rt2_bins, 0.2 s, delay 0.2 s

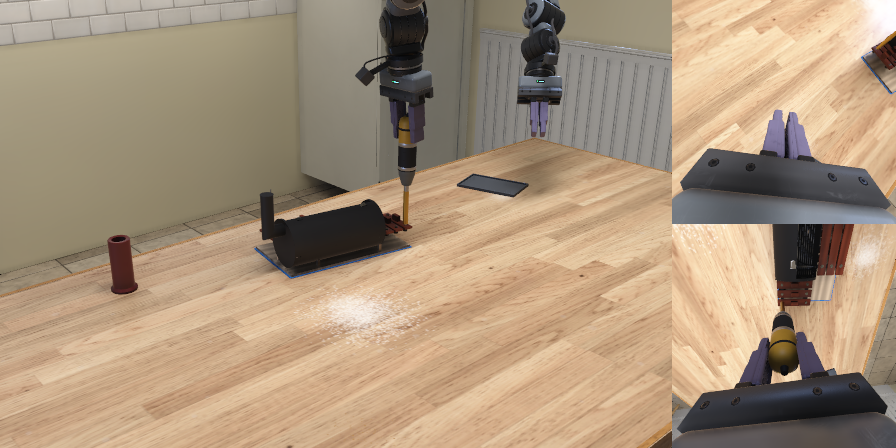R 395 -145 237, 0 11 -99, -100 0 0, 35. L 409 250 173, 42 -48 -77, -76 -65 -1, 8. Base. Camera 1435 -1183 647, -71 59 -38, 64 77 -1

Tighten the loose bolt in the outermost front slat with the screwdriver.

0 127 127 128 128 128 128 255 128 128 128 128 128 128 231 128 128 128
